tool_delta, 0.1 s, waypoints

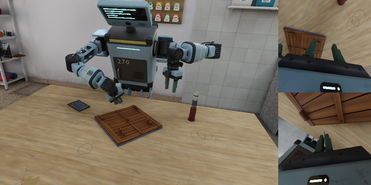R -105 567 1104, 30 77 56, -80 52 -30, 6. L 201 402 965, 0 100 -1, 58 0 -82, 50. Base. Camera 646, 2 41 91, 100 -4 0

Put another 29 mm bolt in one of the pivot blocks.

R521468505497502534494 L500500500499501500500 B500500500
